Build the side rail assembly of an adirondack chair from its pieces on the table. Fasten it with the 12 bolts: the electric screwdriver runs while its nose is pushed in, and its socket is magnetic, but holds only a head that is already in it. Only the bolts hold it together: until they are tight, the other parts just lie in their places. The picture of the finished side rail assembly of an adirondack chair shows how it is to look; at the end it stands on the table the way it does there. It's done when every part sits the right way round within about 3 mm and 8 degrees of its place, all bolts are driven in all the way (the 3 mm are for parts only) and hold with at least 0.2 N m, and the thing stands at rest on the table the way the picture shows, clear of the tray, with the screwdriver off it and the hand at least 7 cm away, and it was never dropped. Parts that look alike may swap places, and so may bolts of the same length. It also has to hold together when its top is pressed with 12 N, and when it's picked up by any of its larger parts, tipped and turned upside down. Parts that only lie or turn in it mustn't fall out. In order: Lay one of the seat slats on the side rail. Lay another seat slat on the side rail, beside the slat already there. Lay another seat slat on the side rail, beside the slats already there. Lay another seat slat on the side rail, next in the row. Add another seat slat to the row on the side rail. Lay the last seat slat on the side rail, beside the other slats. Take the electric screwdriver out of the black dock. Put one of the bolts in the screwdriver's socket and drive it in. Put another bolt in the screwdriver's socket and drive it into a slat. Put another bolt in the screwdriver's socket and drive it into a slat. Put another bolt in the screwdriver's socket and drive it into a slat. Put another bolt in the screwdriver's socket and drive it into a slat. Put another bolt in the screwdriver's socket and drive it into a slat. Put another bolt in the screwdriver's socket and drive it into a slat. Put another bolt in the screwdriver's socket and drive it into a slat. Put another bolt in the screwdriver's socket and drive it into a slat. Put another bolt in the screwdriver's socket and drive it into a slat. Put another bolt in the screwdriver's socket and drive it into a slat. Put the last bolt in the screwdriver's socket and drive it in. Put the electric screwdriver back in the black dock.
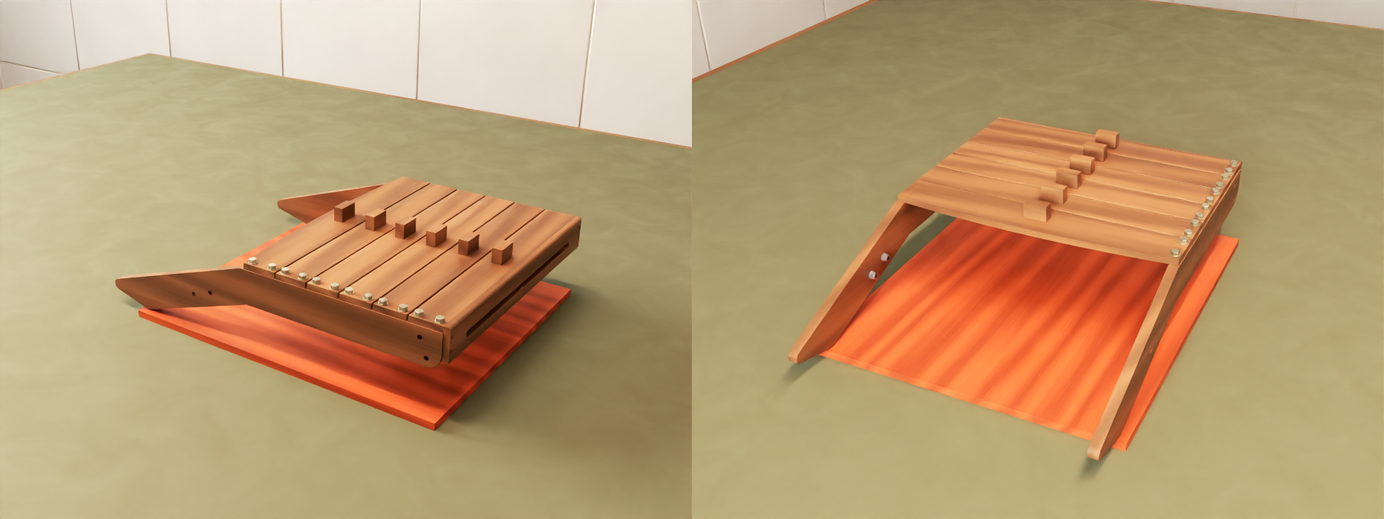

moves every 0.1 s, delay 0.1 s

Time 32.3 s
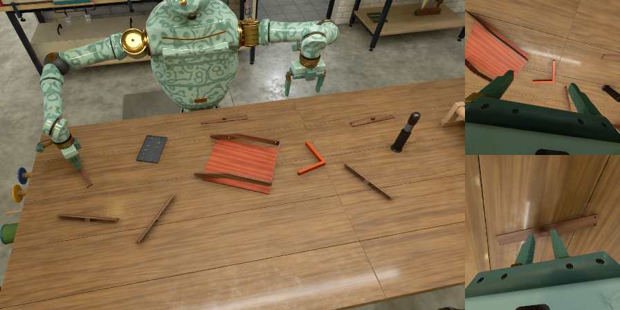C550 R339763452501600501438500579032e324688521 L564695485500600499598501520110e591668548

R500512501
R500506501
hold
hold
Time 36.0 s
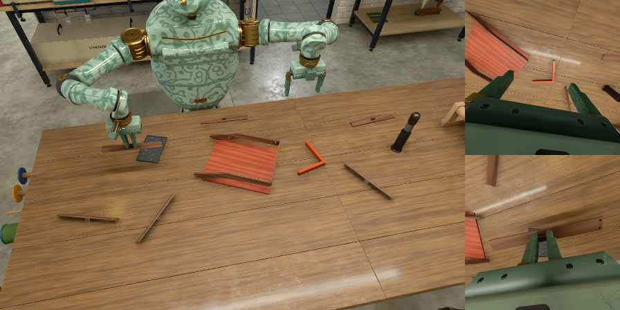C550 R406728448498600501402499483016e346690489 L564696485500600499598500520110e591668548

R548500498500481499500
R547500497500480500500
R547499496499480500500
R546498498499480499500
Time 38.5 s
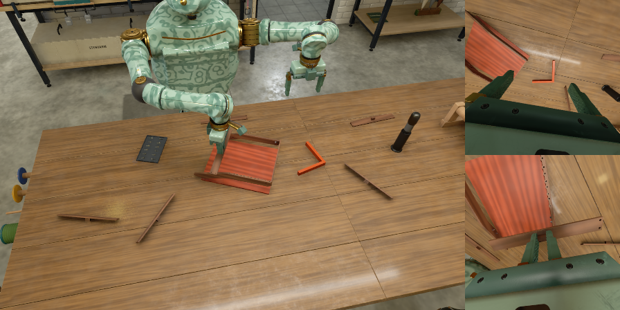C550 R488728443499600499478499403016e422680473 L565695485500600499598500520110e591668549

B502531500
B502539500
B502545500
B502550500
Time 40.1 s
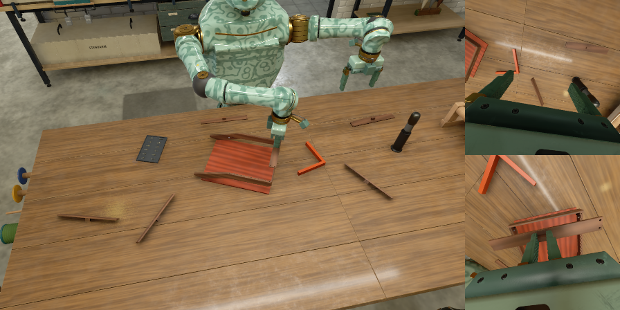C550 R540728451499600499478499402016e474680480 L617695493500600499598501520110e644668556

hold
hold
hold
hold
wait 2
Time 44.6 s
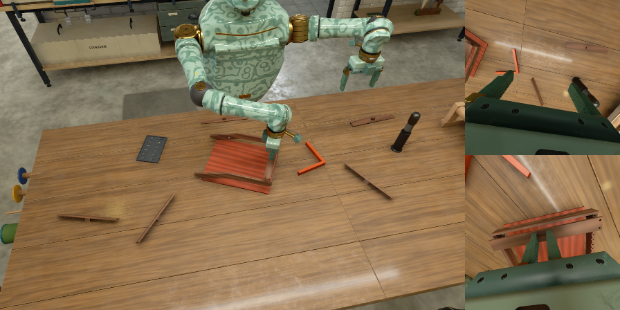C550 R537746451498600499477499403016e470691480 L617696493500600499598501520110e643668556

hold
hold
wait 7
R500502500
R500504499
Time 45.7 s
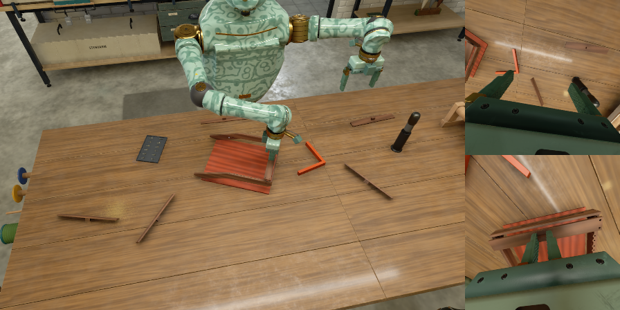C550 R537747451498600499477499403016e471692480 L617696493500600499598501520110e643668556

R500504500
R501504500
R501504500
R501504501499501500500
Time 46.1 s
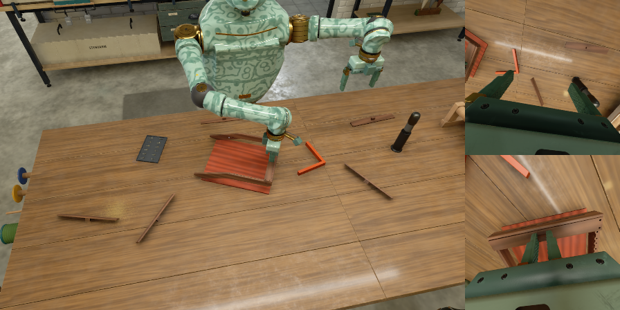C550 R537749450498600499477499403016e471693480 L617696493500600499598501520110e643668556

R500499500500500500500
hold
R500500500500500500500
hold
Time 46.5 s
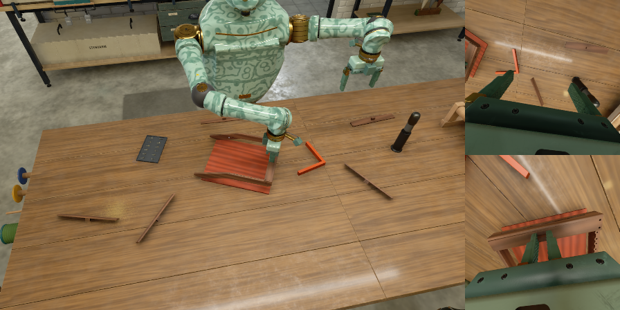C550 R538749450498600499477499403016e472693480 L617696493500600499598501520110e643668556

hold
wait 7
R500499501500500500515
R500499501500500500511
hold
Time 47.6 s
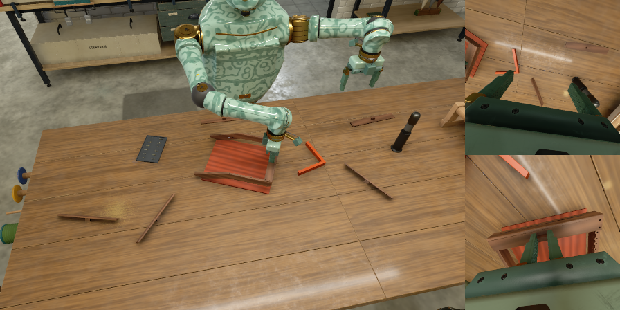C550 R538749450498600499477498403031e472693480 L617696493500600499598501520110e643668556

hold
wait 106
R499492501 L500501498499503500500
R499481501 L501504495499508499500e500500499
R491472501 L502508492498514498500e499499498
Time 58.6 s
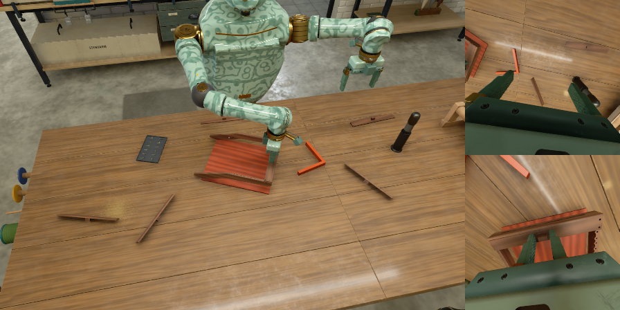C550 R538748450498600499477498403027e471692480 L617696493500600499598501518110e643668556

R481468503 L502512488497520497500
R469476507 L502517482497528495500
R459488509e455499492 L504521476496535493500
R454495510 L505524472496540491500e497521486
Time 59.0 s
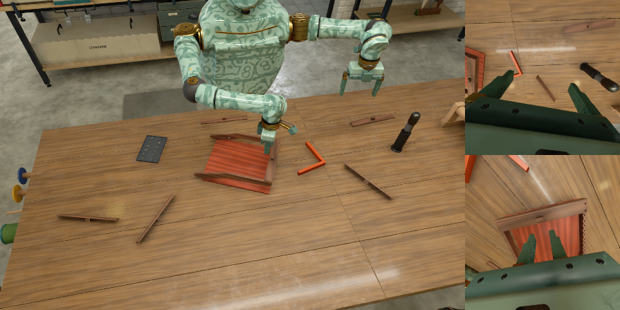C550 R532737451498600498477498403027e462685478 L618700488502600496600497493110e643671553

R454497510 L506525472497542490500
R453495511 L506524473498542489500
R452496511 L506525473498542488500
R452495510 L506525472499542487500
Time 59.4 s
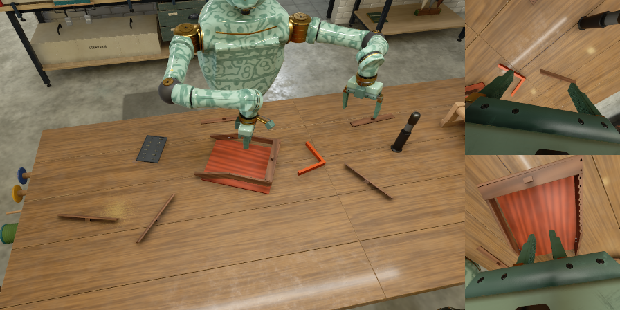C550 R509734456499600498477498403027e440685478 L619712475511598486571482432110e641680547

R452495510 L505525472500541486500
R452495511e455500514 L504524473501541485500
R453495511 L505524473502541484500
R458496509 L505525472502540483500
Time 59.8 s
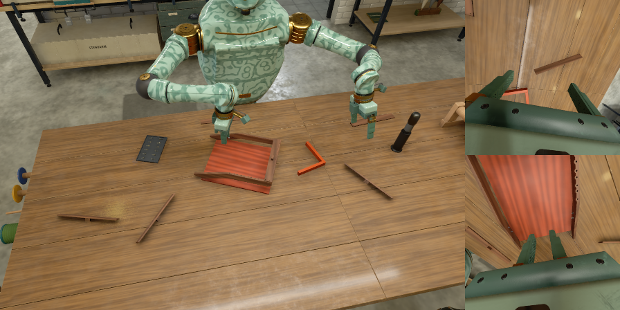C550 R488732461499600498477498403027e420685483 L621724463519595477511475404110e637693541

R465495507 L505524472503539482500
R475497506 L505522474504536482500
R485499503 L505519477504532483500
R493500502 L504514483502524487500
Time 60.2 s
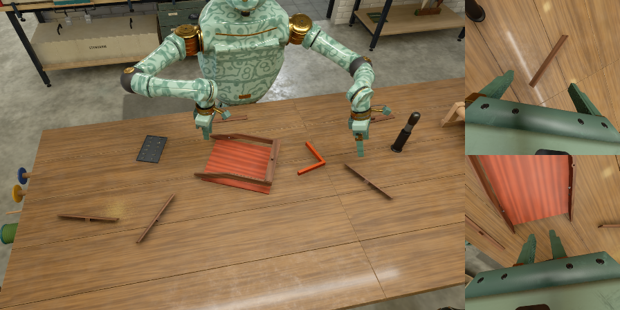C550 R473730464498600498477498403027e406683490 L623735452527591469450486415110e632702536

R498500501500500500500 L503509489501516491500
R500499501 L501506492501510494500
L501504494501507496500
L501501496500504497500
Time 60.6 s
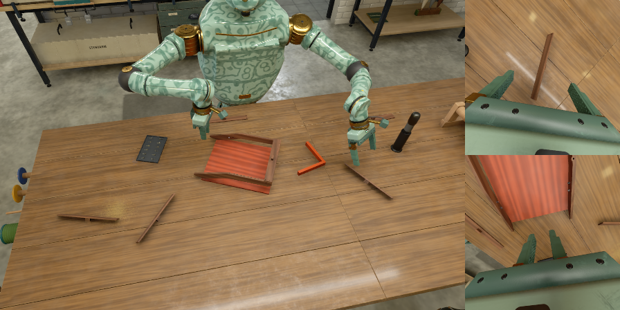C550 R471730464498600498477498403027e405683491 L624741446532588464427498432110e630705534

hold
L500499501
hold
hold
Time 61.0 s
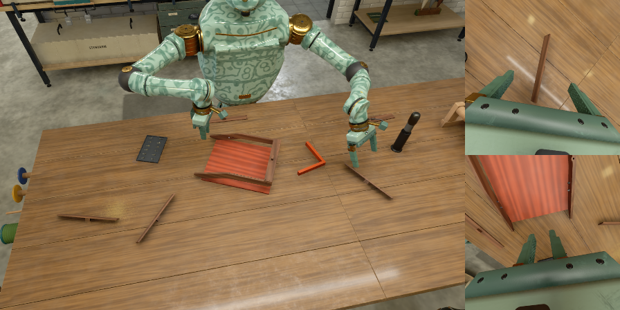C550 R471730464498600498477498403027e405683491 L625742445533587463425500434110e629705534

hold
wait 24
L500502500502500502488
L500507500505500505500
L500514500510500508473
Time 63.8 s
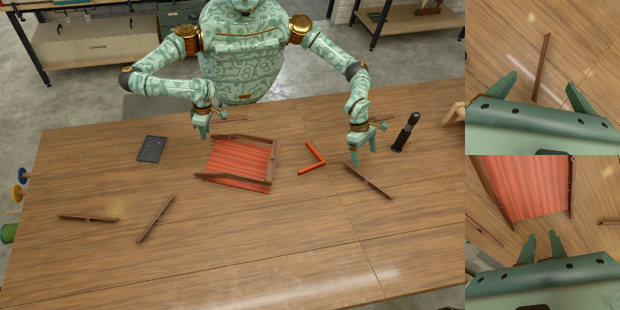C550 R471730464498600498477498403027e405683491 L625742445531588465425500434098e629705533

L500522500515500512500
L500526500517500515475
L500526500517500516500
L499523500515501514493
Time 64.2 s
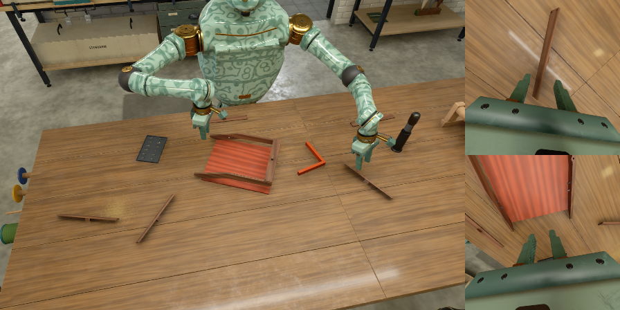C550 R471730464498600498477498403027e405683491 L625752445512598486425500434047e623705526

L499518500510501509500
L500515501505500505500
L500515501
L500515501501500500500
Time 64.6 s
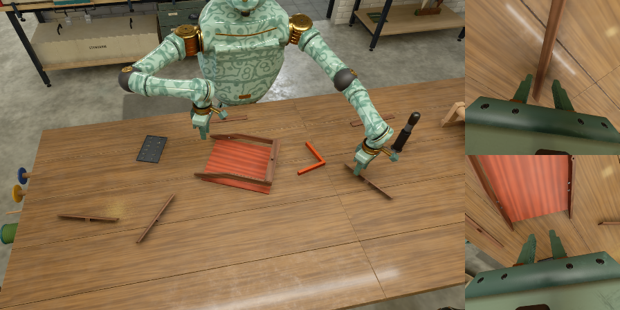C550 R471730464498600498477498403027e405683491 L624760445499600500424499435040e612702516

L501514501
L501510500
hold
L500500500499500499460
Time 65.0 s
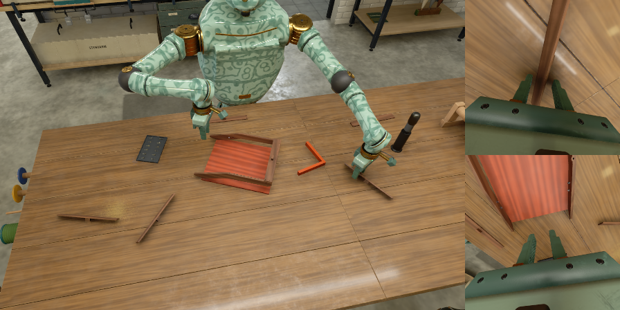C550 R471730464498600498477498403027e405683491 L624766445499600501424500435040e610703514

hold
hold
hold
hold
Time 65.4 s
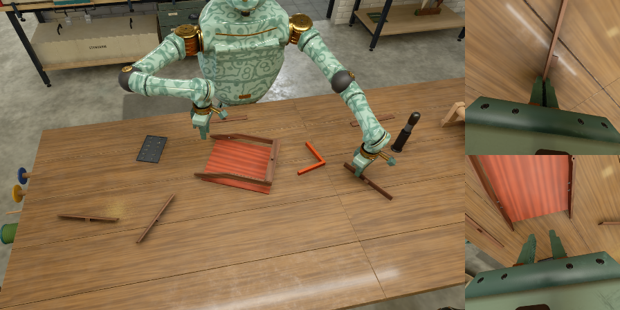C550 R471730464498600498477498403027e405683491 L624766445500600500424500435003e610704515

hold
hold
L500500501
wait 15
L501499500
L501491500
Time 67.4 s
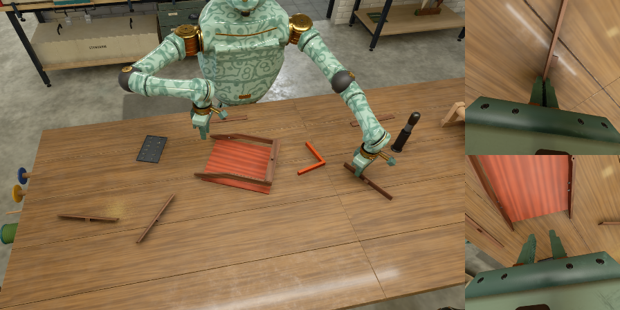C550 R471730464498600498477498403027e405683491 L624766445500600500424500435003e610704515

L500480500
L500470501500500501500
L499465501499500502500
L493463501498501505500
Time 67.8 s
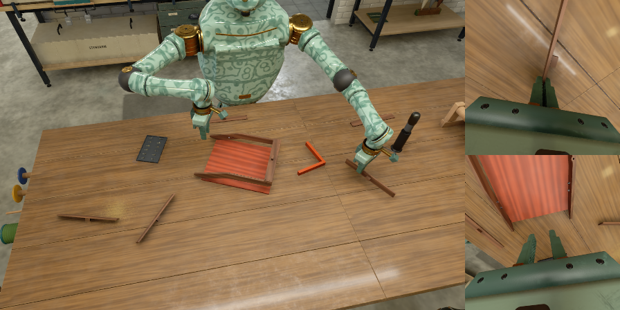C550 R471730464498600498477498403027e405683491 L625758445500600500424500435003e612702516

L486463504496502508500
L472470509495503509500
L459481515495503509500
L453489517496503510500
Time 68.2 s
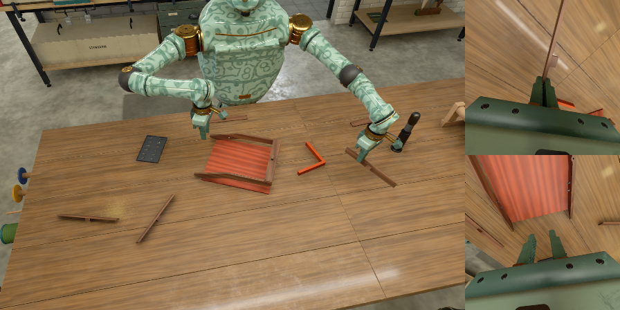C550 R471730464498600498477498403027e405683491 L618743447490599494423489437003e619701521

L453492516496503510500e512508517
L452494516496502509500
R500500501500501500500 L451495516496502509500
R503499500501504499500 L450494516495503509500
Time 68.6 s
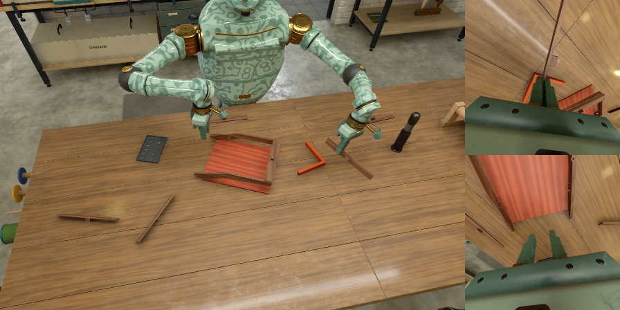C550 R471730464498600498477498403027e405683491 L598739454478597487423475442003e625705529

R506498500501508498504 L450492516495503509500
R511496500503516496500 L450491517495502509500
R516494500505524494500 L450491517495502509500
R521493499507531492500 L451492516495503509500
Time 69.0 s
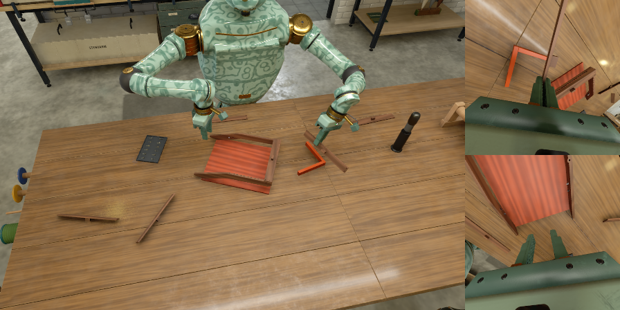C550 R474730464502600501463502407031e406685490 L576735461466592481425461447003e626710532

R525491499510537492500 L451492516495503509500
R527490499513539492500 L451491517494502509500
R527490499514539493503e516519494 L452490517494502509500e488517498
R527490499516538494500 L453491516494503508500
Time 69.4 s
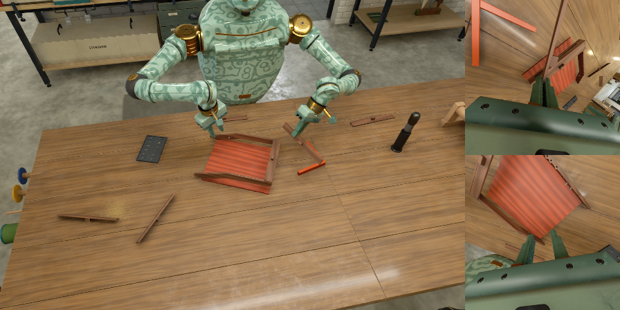C550 R485726463517598511422521440031e411690488 L555732469454585475429448453003e624715533

R526489499517537495497 L453492515494503508500
R526489499519537496500 L455493515495502508500
R527489500521537497500 L458494515495501507500
R528490500522536498500 L468495512496501505500
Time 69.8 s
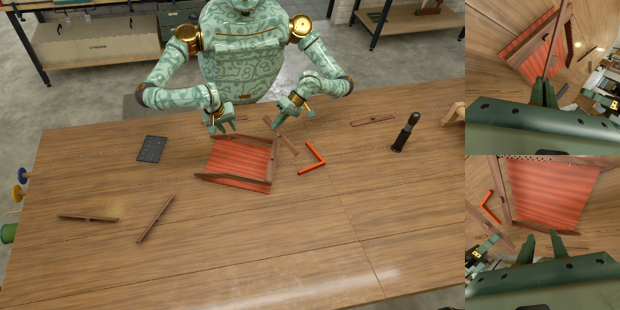C550 R497721463535591522407536500031e419698485 L534728476443577470434436460003e617722531

R527490501524534499500 L479497509497501504500e487510499
R528491501526533499500e525521499 L487498505498501503500
R530493501526532500504 L490498503
R530498502525528501500 L494499502499500501500
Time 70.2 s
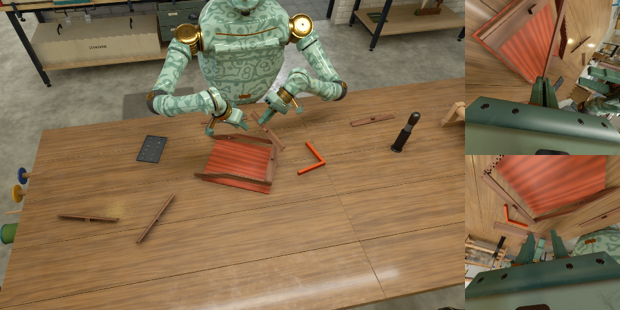C550 R509717463551580531423526559031e429706484 L524727480438571467438430465003e611726530

R529502504522523501497 L498499501
R524507506514515501500
R516511506505506500500
R508508504501501500500
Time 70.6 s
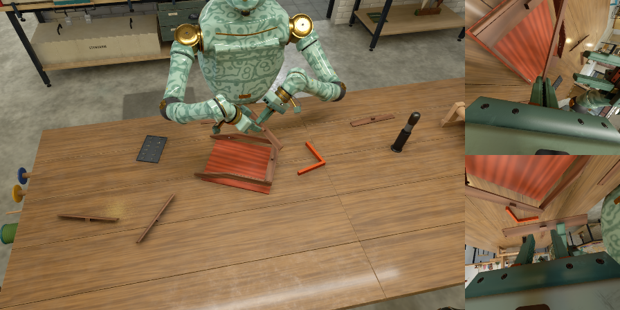C550 R521717465561571536448502585032e439714485 L522727480437570466439429465003e610727529

hold
R500500501
hold
hold
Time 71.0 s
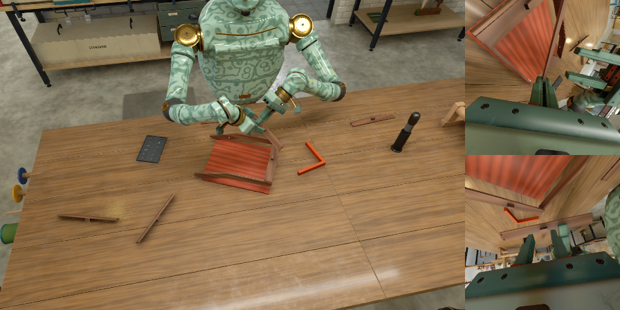C550 R524720466562570536450500586032e441716486 L522727480437570466439429465003e610727529

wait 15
R500500501
R505505504501499500500
R509510507
R509511508501499501500
R508509507
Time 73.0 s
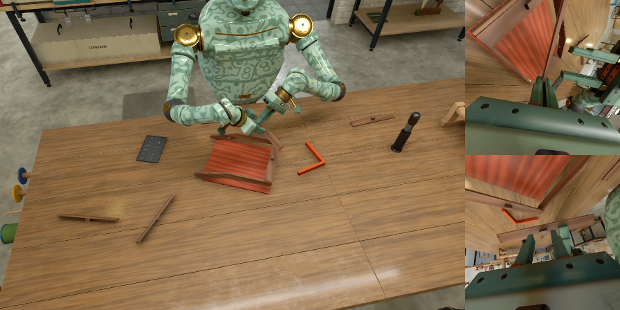C550 R525722467562570537449499586032e442717486 L522727480438570466439429465003e610727529

R507507505
R505506504
R503503503
hold
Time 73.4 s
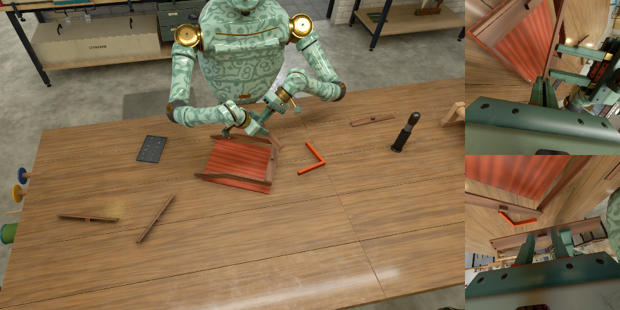C550 R529726470561570538448498586032e444719487 L522727480437570466439429465003e610727529

hold
R500500500500500500467
hold
hold
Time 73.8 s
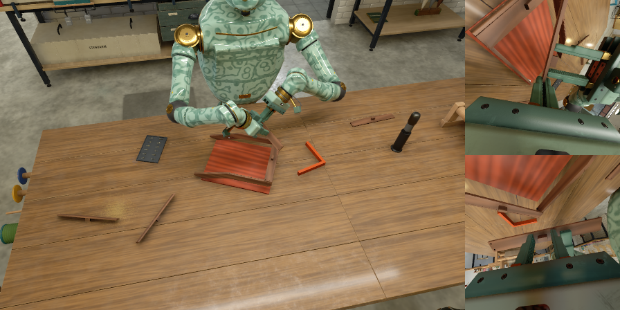C550 R529726470561570538448498586019e444720487 L522727480438570466439429465003e610727529

hold
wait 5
L500500501500500500514
L500500501500500500513
hold
